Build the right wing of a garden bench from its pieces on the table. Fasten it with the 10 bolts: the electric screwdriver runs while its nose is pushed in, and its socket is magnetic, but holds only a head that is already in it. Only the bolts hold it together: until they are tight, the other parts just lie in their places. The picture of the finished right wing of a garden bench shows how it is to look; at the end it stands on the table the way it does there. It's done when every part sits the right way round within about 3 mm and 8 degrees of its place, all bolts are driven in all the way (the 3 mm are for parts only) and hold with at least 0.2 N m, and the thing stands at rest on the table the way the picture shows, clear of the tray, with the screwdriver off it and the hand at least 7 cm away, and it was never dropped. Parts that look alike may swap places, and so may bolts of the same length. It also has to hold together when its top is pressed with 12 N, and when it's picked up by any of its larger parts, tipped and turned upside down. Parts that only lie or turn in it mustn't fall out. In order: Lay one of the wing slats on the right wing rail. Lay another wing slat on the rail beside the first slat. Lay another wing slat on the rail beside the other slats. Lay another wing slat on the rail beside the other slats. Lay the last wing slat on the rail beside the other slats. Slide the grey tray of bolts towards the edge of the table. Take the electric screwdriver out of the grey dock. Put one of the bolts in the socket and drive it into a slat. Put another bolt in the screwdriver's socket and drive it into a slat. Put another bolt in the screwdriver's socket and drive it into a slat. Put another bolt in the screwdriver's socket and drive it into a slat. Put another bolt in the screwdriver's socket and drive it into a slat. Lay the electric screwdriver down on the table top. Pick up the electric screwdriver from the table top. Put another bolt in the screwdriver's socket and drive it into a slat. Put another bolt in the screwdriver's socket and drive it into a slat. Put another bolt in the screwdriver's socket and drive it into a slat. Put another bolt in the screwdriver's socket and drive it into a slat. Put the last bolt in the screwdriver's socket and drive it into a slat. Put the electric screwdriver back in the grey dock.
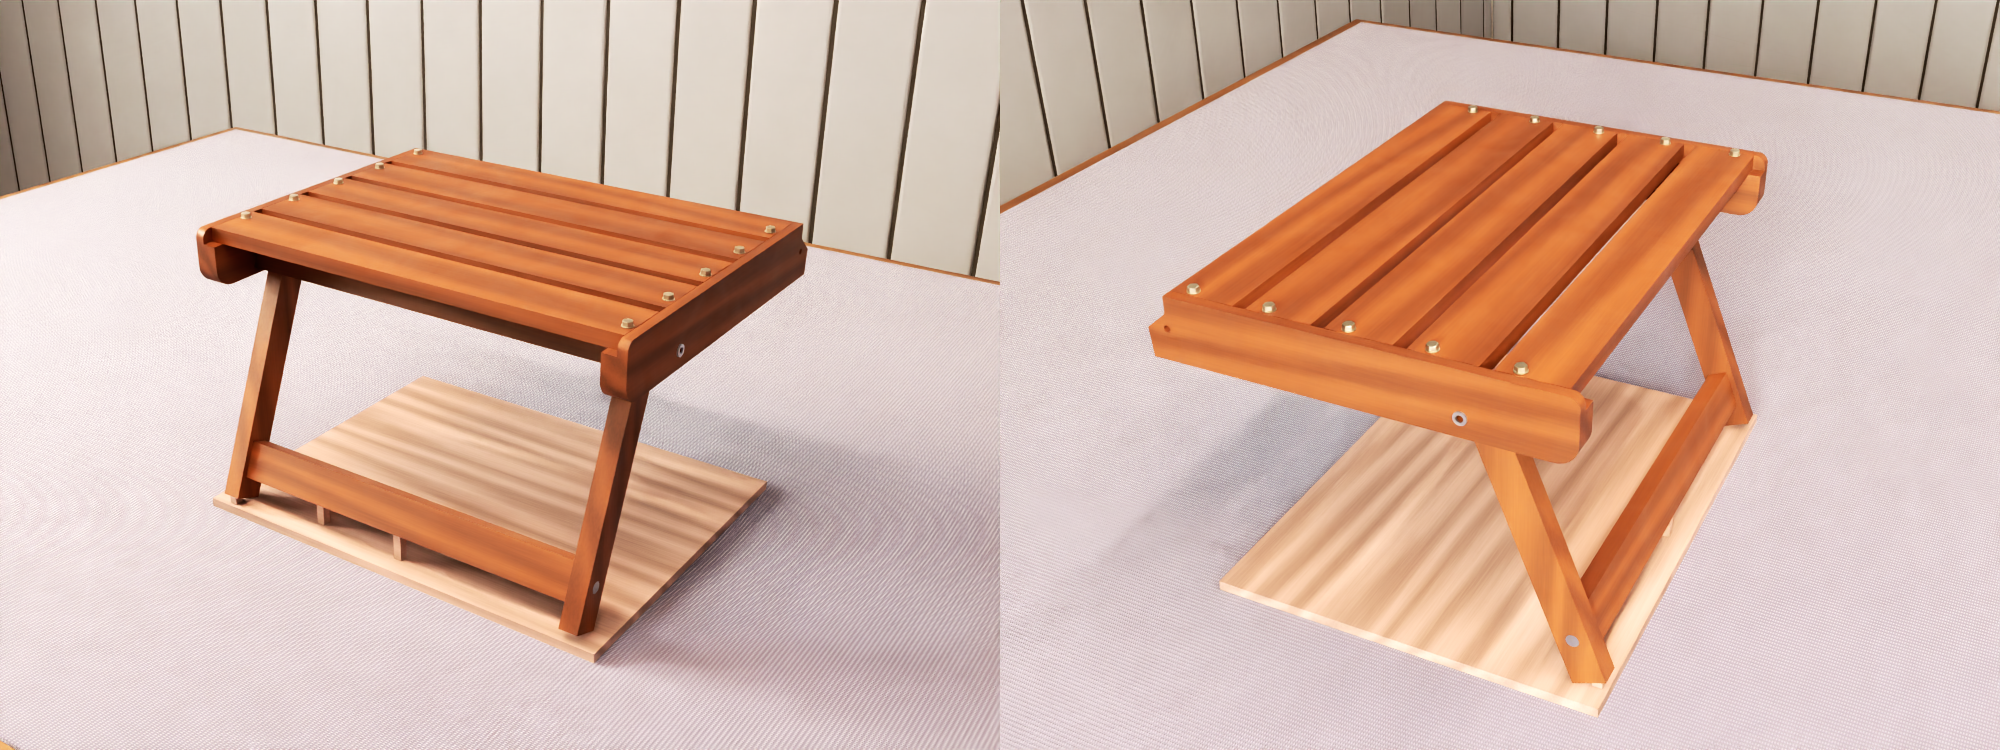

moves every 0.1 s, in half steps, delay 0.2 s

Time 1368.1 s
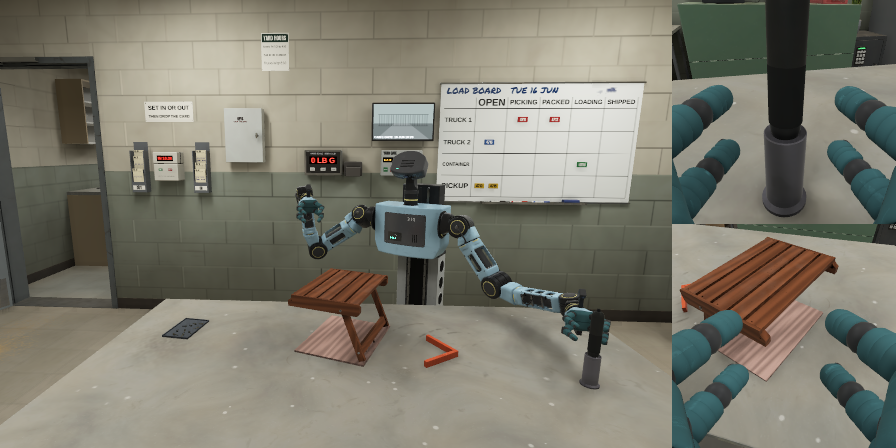C510 R473564654520534408402500479045t518469631i519531631m481531631r481469631e475617731 L678625512469500405405500531056t519536631i519464631m481464631r481536631e660630632

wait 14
Lt500499500i500502500m500502500r500498500
L498498494i500501500m500501500r500499500
L494498485
L488498470501500497500t500496500i500507499m500507499r500493499
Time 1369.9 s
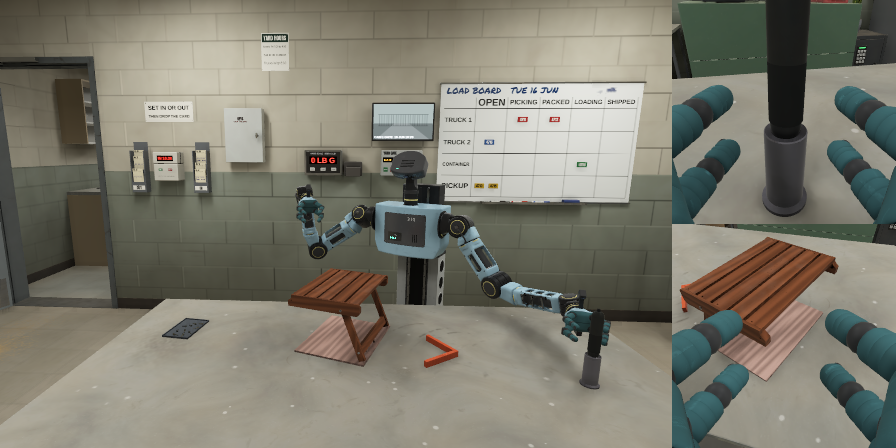C510 R473564654520534408402500479045t518469631i519531631m481531631r481469631e475617731 L678625512469500405405500531055t519536631i519464631m481465631r481535631e660630632

L485500459t500491499i500514498m500514498r500486498
L484500457t500484497i500524495m500524494r500476494
L486500460t500483496i500524494m500524493r500476493
L488498470t500504501i500493501m500493501r500507501
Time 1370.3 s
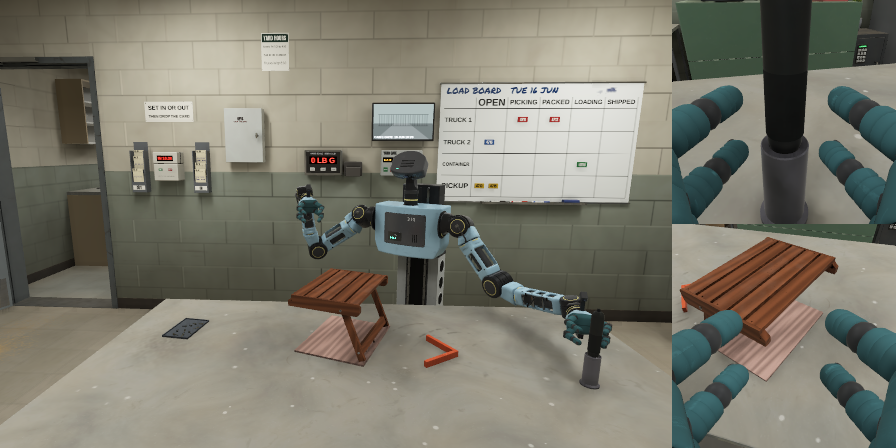C510 R473564654520534408402500479045t518469631i519531631m481531631r481469631e475617731 L675626505469501405405501531035t519527630i519476630m481476630r481524630e659627626

L492496482
L495500489i500482504m500479505r500520505
Li500491502r500511502
Lm500495501r500504501
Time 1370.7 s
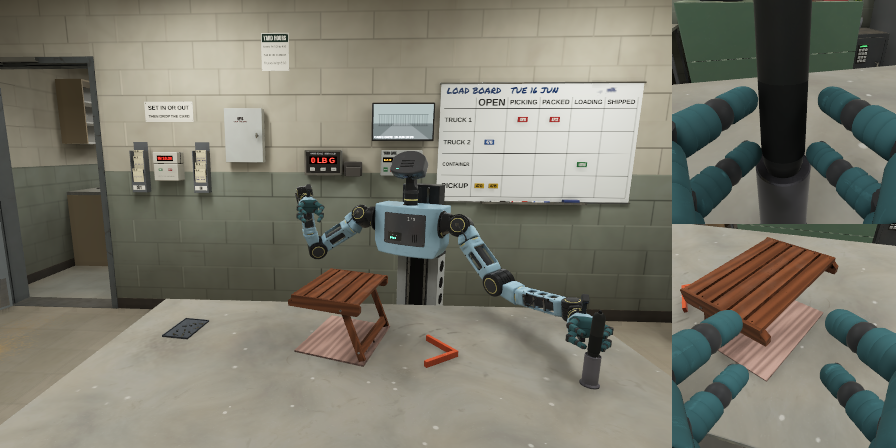C510 R473564654520534408402500479045t518469631i519531631m481531631r481469631e475617731 L674626501469501405405501531041t519530631i519472630m481472630r481528630e658625622

Lm500500499
R500498504 Lm500502500r500499500
hold
hold
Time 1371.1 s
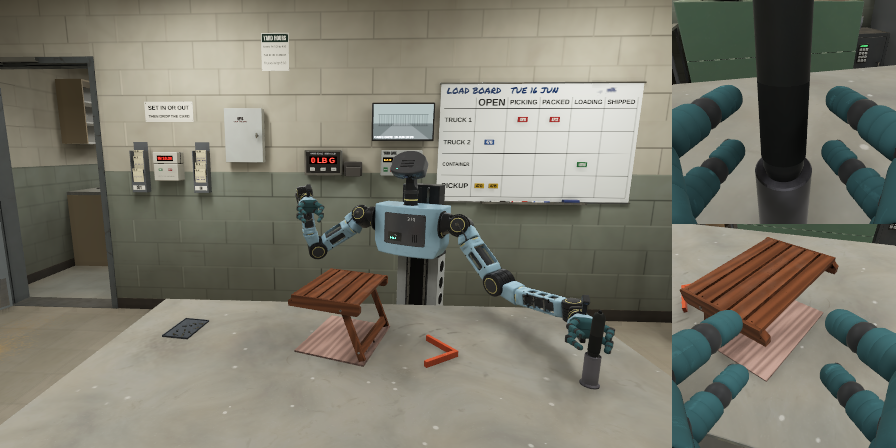C510 R473564654520534408402500479045t518469631i519531631m481531631r481469631e475617731 L674626500469501405405501531046t519531631i519469631m481468631r481532631e658625622

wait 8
Li500501500r500499500
L499496498504500500500
L498496496508500499500t500499500i500502500m500503500r500498500
L498494496513500499500i500501500m500501500r500499500
L498496496513500499500
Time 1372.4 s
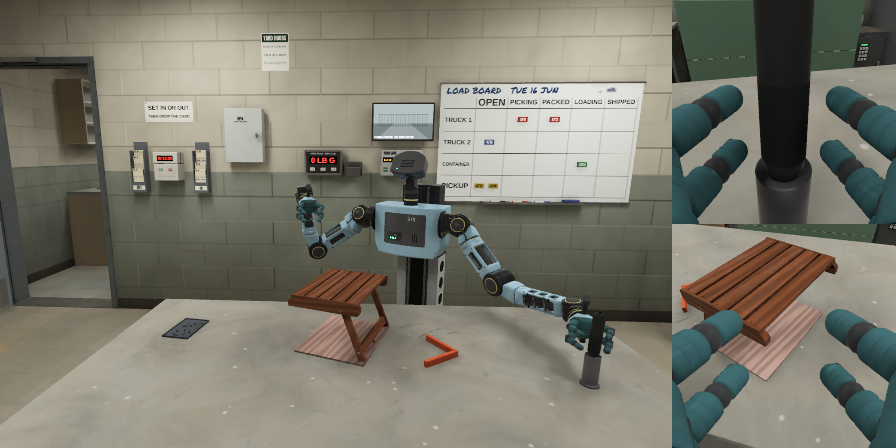C510 R473564654520534408402500479045t518469631i519531631m481531631r481469631e475616731 L674625500469503405405500531045t519531631i519469631m481469631r481531631e659624622

hold
hold
hold
Lt500493500i500508500m500508500r500493500
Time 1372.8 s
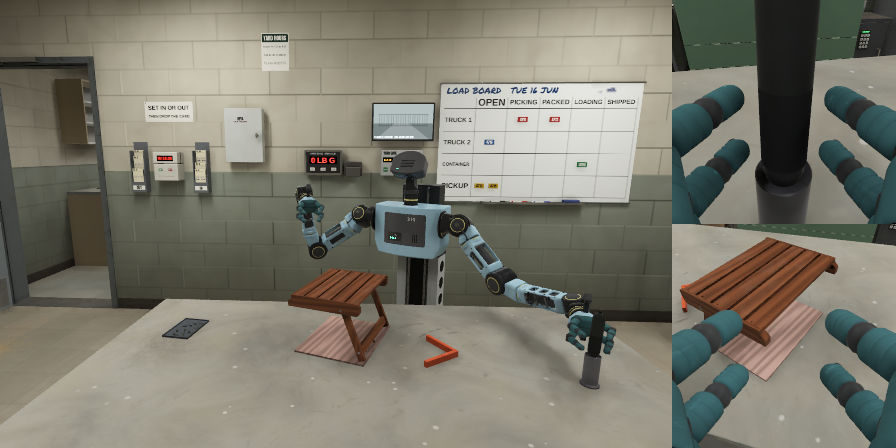C510 R473564654520534408402500479045t518469631i519531631m481531631r481469631e475616731 L674625499469509405405499531044t519530631i519470631m481470631r481530631e660623622

Lt500488500i500512500m500513500r500488500
Lt500488500i500512500r500488500
Lt500497499i500502499m500503499r500497499
Lt500492497i500514495m500514495r500487495
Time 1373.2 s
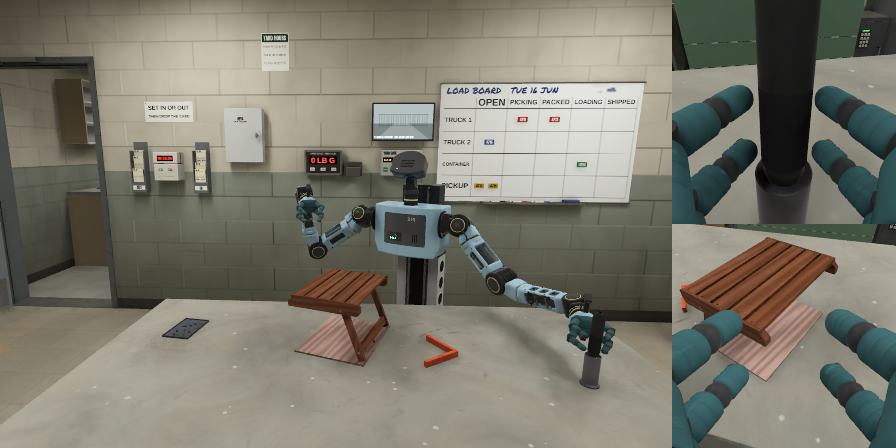C510 R473564654520534408402500479045t518469631i519531631m481531631r481469631e475616731 L674625499469509405405499531027t519521631i519478632m481479632r481522631e660623622

Lt500482492i500528486m500529486r500473487
Lt500474487i500539477m500539476r500462478
Lt500475488i500537478m500538477r500463479
Li500537479m500537478
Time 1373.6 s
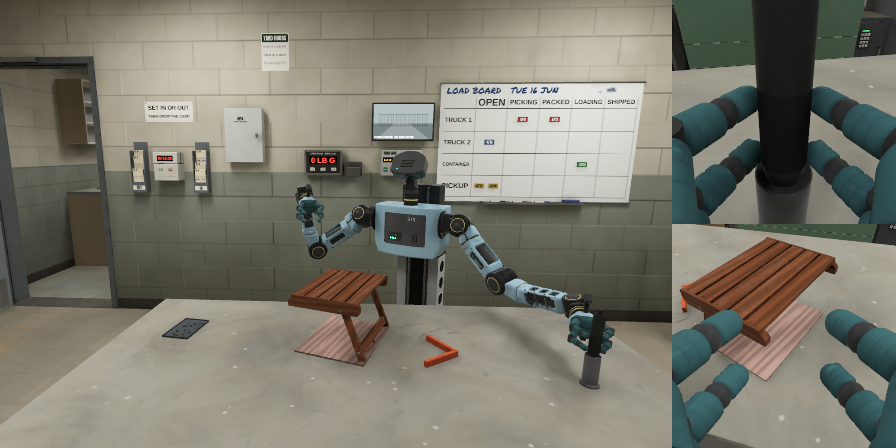C510 R473564654520534408402500479045t518469631i519531631m481531631r481469631e475616731 L674625499469509405405499531023t519520630i519480630m481481631r481520630e660623622

hold
hold
hold
hold
Lt500477489
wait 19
Lt500477490
hold
hold
hold
hold
hold
hold
hold
hold
hold
hold
hold
Lm500538478
Lm500538477
hold
hold
hold
hold
hold
hold
hold
hold
hold
Rr500499500
Rt500495501i500505501m500506501r500494501
Rt500483502i500517502m500517502r500483502
Rt500474501i500528501m500528501r500472501
Rt500471499i500530499m500530499r500471499
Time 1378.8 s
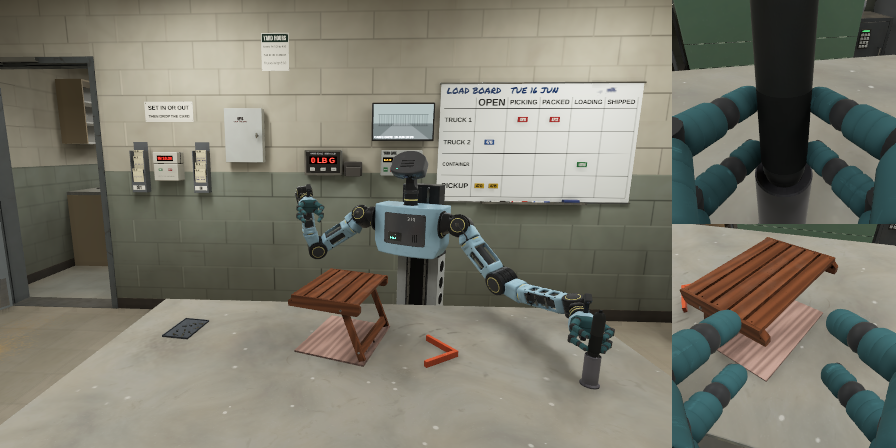C510 R473564654520534408402500479055t518464632i519535632m481535632r481465632e475616731 L674625499469508405405499531023t519519630i519480630m481481631r481520630e660623622

Ri500523498m500522498r500478498
Rt500489498
hold
hold
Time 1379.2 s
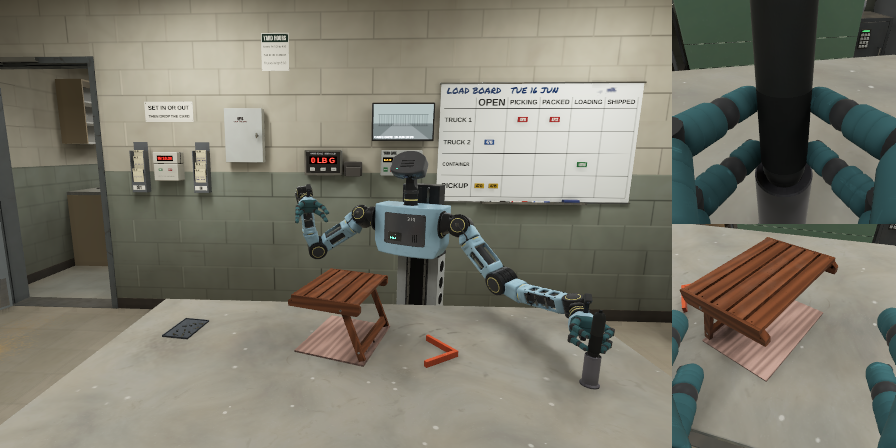C510 R473564654520534408402500479112t518436632i519565631m481564632r481436632e475616731 L674625499469508405405499531023t519519630i519480630m481481631r481520630e660623622

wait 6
R502504499502500499500 L499496503
R502508495504502500500 L499492503
R504520483512504502500 L499484503
R506530472520506500500 L501474502
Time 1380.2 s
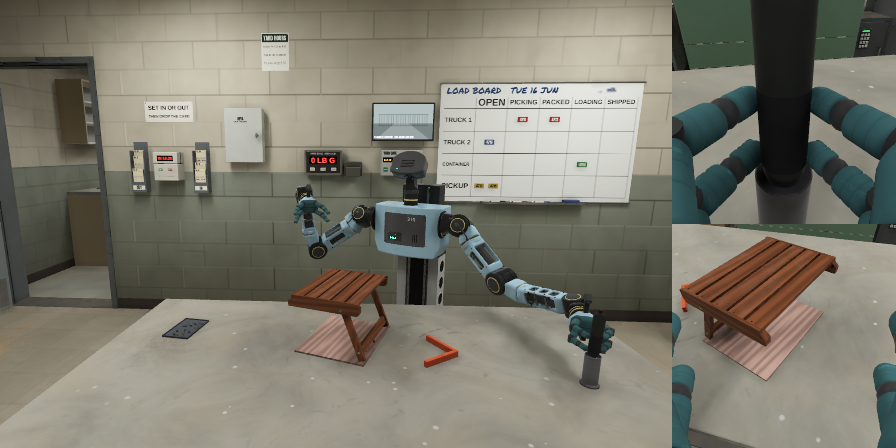C510 R473565653520535408402500479112t518434631i519567631m481565632r481434631e475616731 L674625499469509405405499531023t519519630i519480630m481481631r481520630e660623622

R509544459527508502500 L501462502
R512554450534510503500 L500448500
R513562443538512504500 L500436500i500537478
R512564441540514503500 L500426500e524478496
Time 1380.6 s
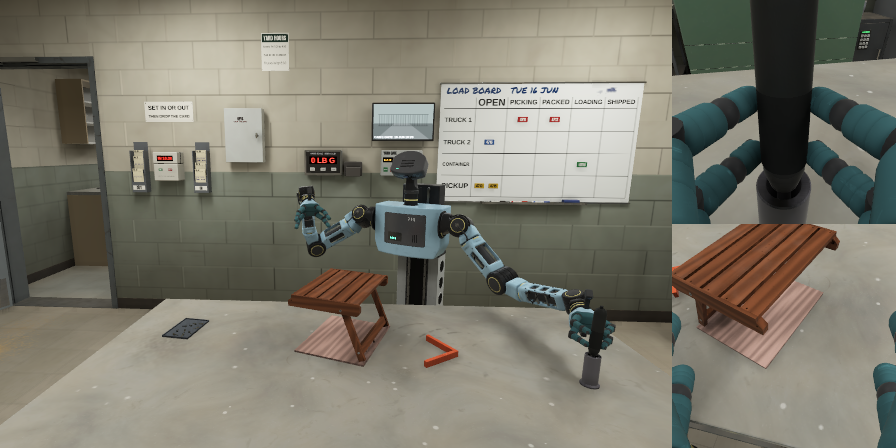C510 R475572646516548414401502483112t518434631i519567631m481565632r481434631e472612731 L674620499470509405405499530023t519519630i519480630m481481631r481520630e662622622

R511566439540516503500 L498424501500502500500
R514564440538516504500 L495420504
R513564438539516505500 L484424513499506498500
R513564438539516505500 L470430528501510497500
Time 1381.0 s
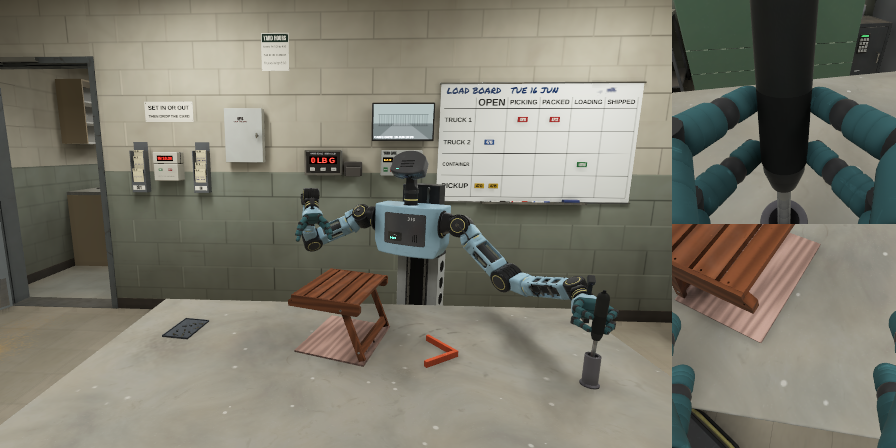C510 R477584635508568427400503492112t518434631i519567631m481565631r481434631e468604725 L674608498469509405405499531023t519519630i519480630m481481631r481520630e666618622

R511558443536514504500 L454438545502516495500
R510552452532512504500 L436446564504522494500
R509540464523510503500 L423452575506528493500
R507528475517508504500 L415456583506530493500
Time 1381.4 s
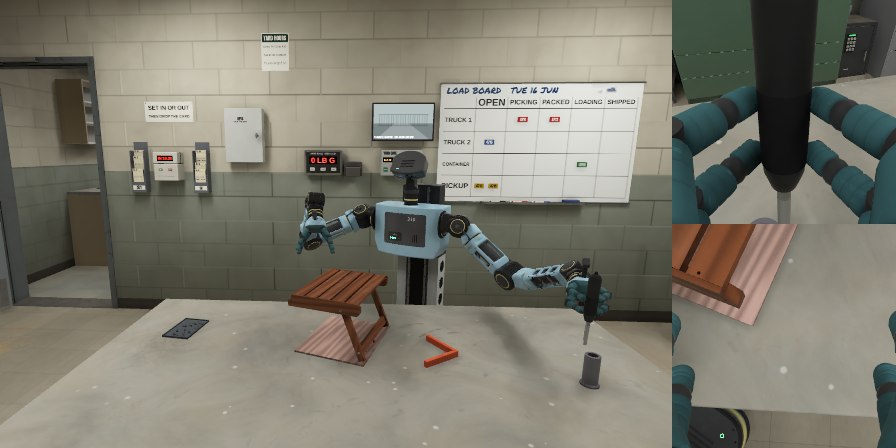C510 R479594625501583444400502501112t518434631i519567631m481565631r481434631e468601712 L667598504462511408407501538023t519519630i519480630m481481631r481520630e670618625

R505516487e502490478 L414458586506532493500
L413458586508532492500e519502525
L414458586508532492500
R499498503500500500500 L413458586506532493500
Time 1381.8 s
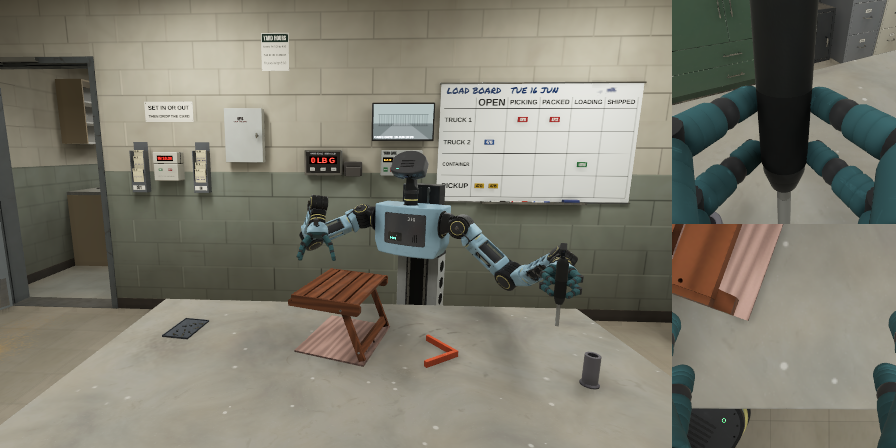C510 R480598621498587450400500504112t518434631i519567631m481565631r481434631e469600707 L652591518448517416415502553023t519519630i519480630m481481631r481520630e672620630

L414460586506534493500m500538476
L414462584507534495500
L414460586507534495500
L414460586505532496500
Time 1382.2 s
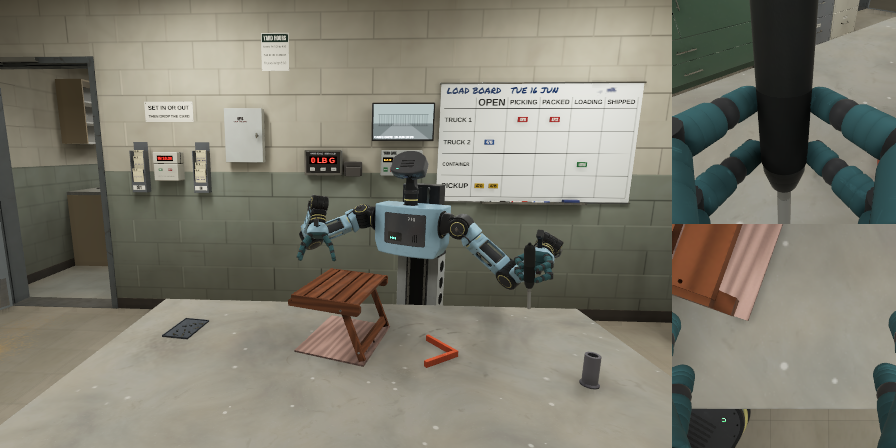C510 R480598621498587450400500504112t518434631i519567631m481565631r481434631e469599707 L637585532435522428426503567023t519519630i519480630m481481630r481520630e675619632

L414460586504532494500
L414460586504532494500e511480489
L413460586504534494500
L413460586505534496500
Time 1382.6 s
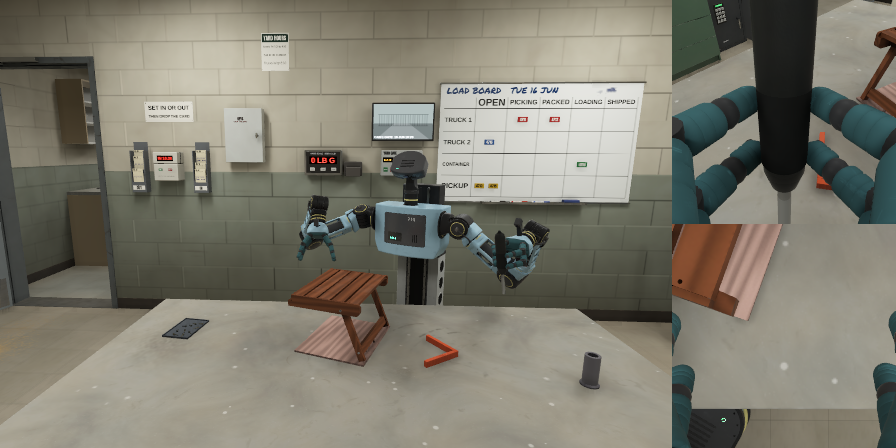C510 R480598621498587450400500504112t518434631i519567631m481565631r481434631e469599707 L622578546424527441439503579023t519519630i519480630m481481630r481520630e676618632

L413460586505534496500
L414460586506534498500
L414460586505534496500
L414460586504532498500
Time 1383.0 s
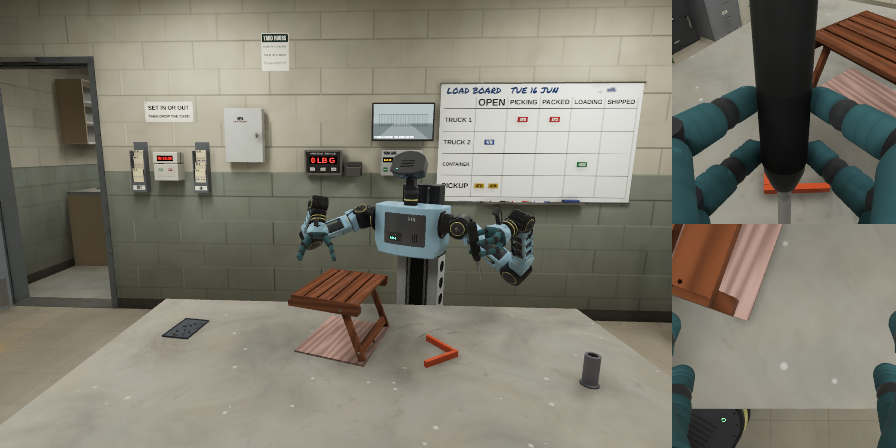C510 R480598621498587450400500504112t518434631i519567631m481565631r481434631e469599707 L606572561415531457455502590023t519519630i519480630m481481630r481520630e677613628

L421464581504530498500
L429466573504528498500e509452475
L446472557502522499500
L460480540502516499500
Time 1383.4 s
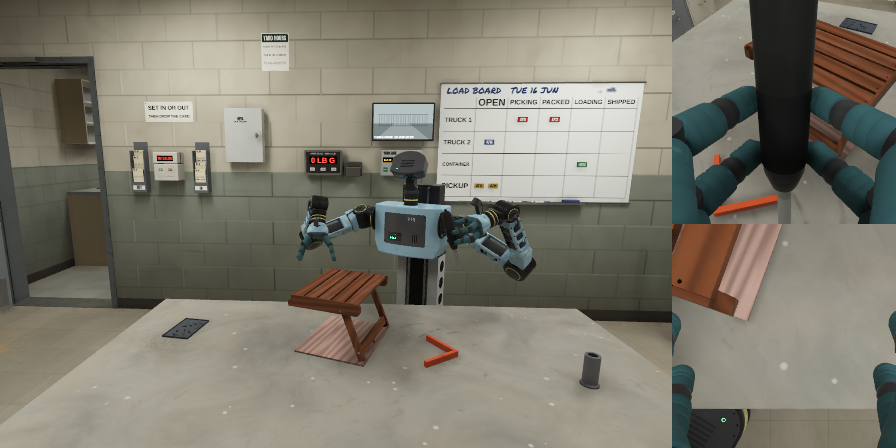C510 R480598621498587450400500504112t518434631i519567631m481565631r481434631e469599707 L592567574410534473472500596023t519519630i519480630m481481630r481520630e678606623

L478488524500510500500
L490492513
hold
hold
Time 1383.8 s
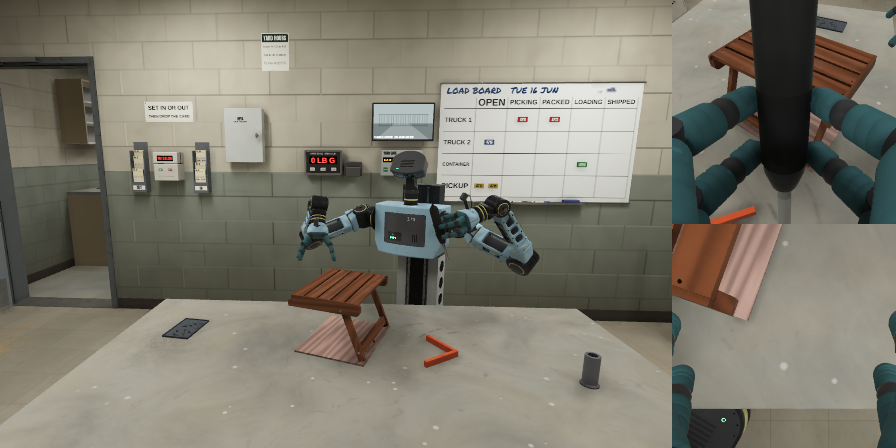C510 R480598621498587450400500504112t518434631i519567631m481565631r481434631e469599707 L587564579408535480478500598023t519519630i519480630m481481630r481520630e679602621

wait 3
R500496504 L502494504
R500486504 L502484504
R500470504e501474497 L502470504e503470501
R501454502e502454499 L499452503t500478490e501452502
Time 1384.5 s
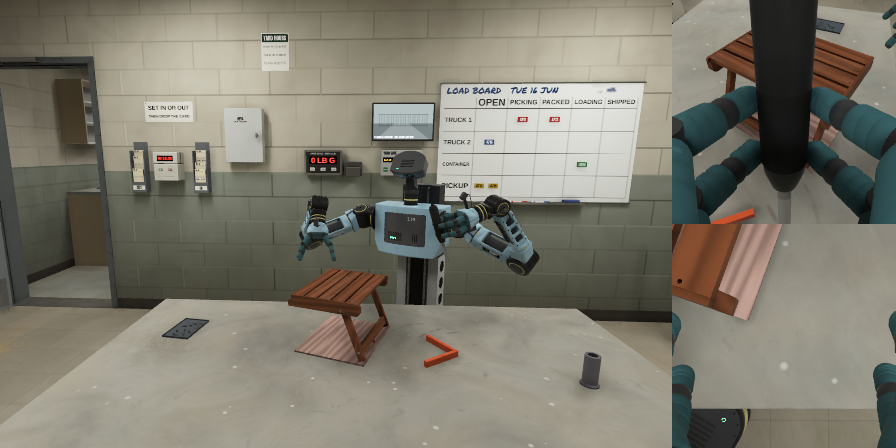C510 R480598621498587450400500504112t518434631i519567631m481565631r481434631e469599707 L587563580408534480479500598023t519519630i519480630m481481630r481520630e679601621

R501438502e501436502 L499438503e499436503
R501428502e503426501 L500426504t500478491e499428503
R499422503e503420501 L502420504e497420503
R499420503e505420502 L502418504e498418505
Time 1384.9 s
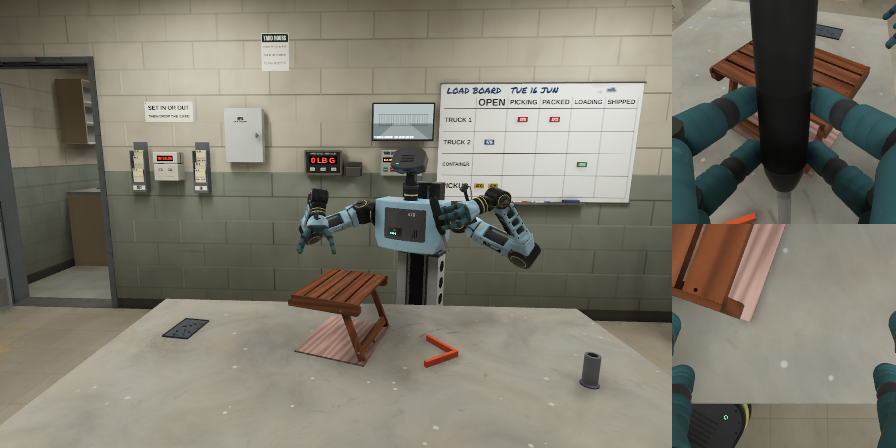C510 R480588621498587450400500504112t518434631i519567631m481565631r481434631e468589707 L587554580408534480479500598023t519519630i519480630m481481630r481520630e680592621

R500422504e508422503 L501422502e497422508
R502432504e510432502 L499432503e493432509
R502446504e510444504 L499444503e491446510
R501462502e512460504 L500460504e491462510
